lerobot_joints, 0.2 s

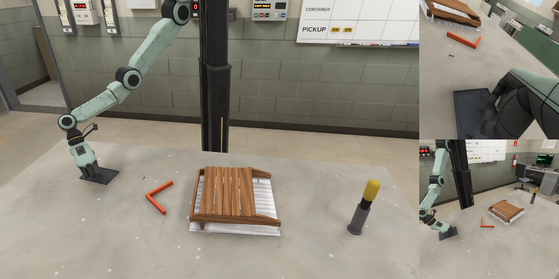R joints -23 44 30 39 -76 -85, 586 359 21, -14 -2 -99, -19 98 1, 3, tips 22 40 129, 24 72 131, 8 53 90, -14 48 79. Torso joints 680. Base. Camera 409 1394 768, -28 -80 -53, -94 34 -1
{"j1.pos": -23.2, "j2.pos": 44.5, "j3.pos": 30.0, "j4.pos": 39.3, "j5.pos": -76.4, "j6.pos": -84.9, "grip.pos": 3, "thumb_x.pos": 21.9, "thumb_y.pos": 40.4, "thumb_z.pos": 128.7, "index_x.pos": 24.2, "index_y.pos": 72.2, "index_z.pos": 130.7, "middle_x.pos": 8.1, "middle_y.pos": 52.6, "middle_z.pos": 89.6, "ring_x.pos": -13.6, "ring_y.pos": 48.4, "ring_z.pos": 79.4, "t1.pos": 680.1, "forward.pos": 0.0, "left.pos": 0.0, "turn_left.pos": 0.0}

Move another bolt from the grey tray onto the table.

{"j1.pos": -23.3, "j2.pos": 43.9, "j3.pos": 28.3, "j4.pos": 39.7, "j5.pos": -74.6, "j6.pos": -86.3, "grip.pos": 3, "thumb_x.pos": 22.0, "thumb_y.pos": 40.2, "thumb_z.pos": 128.2, "index_x.pos": 24.0, "index_y.pos": 72.4, "index_z.pos": 130.9, "middle_x.pos": 8.0, "middle_y.pos": 51.8, "middle_z.pos": 89.4, "ring_x.pos": -13.6, "ring_y.pos": 48.4, "ring_z.pos": 79.5, "t1.pos": 680.2, "forward.pos": 0.0, "left.pos": 0.0, "turn_left.pos": 0.0}
